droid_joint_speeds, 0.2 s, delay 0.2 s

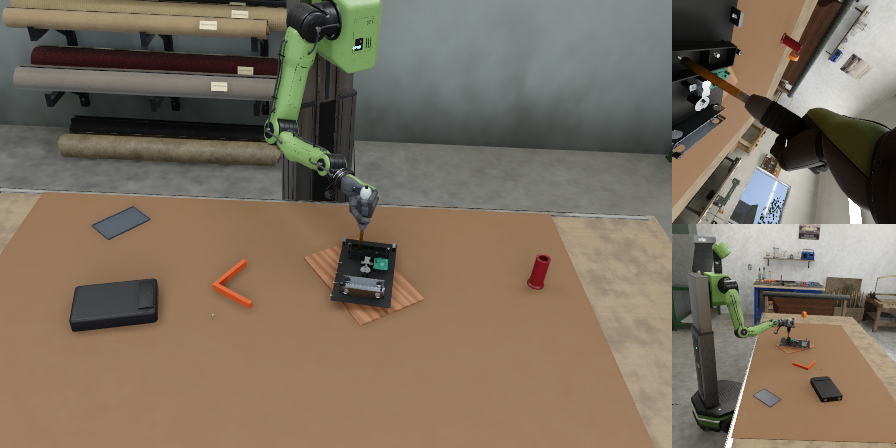R joints 1 19 100 -17 -68, 604 -317 969, 77 -63 -10, 63 77 -3, 0, tips 35 64 103, 20 37 68, 5 37 67, -9 34 61. Torso joints 759. Base. Camera 1659 -1142 1953, -65 46 -60, 55 84 4

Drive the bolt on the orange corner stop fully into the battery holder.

[0.01, -0.02, -0.02, 0.01, -0.02, 1.00, 0.000, 0.000, 0.000, 0.000, 0.000, 0.000, 0.000, 0.000, 0.000, 0.000, 0.000, 0.000, 0.000, 0.000, 0.000, 0.00]
